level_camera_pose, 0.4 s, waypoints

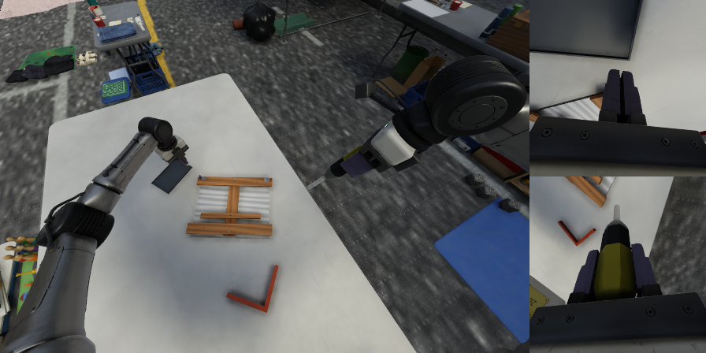R 187 309 195, -39 92 2, 67 27 69, 32. L -336 607 393, 10 99 -6, 57 -1 82, 2. Base. Head 0 62. Camera 675, 0 88 47, 100 0 0
R547577299461592502567527569032 L416652348510599494557499582002 B500500500 E500500

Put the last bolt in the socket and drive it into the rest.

R544574298455589502562531572000 L436643339527595483552500585000 E499500
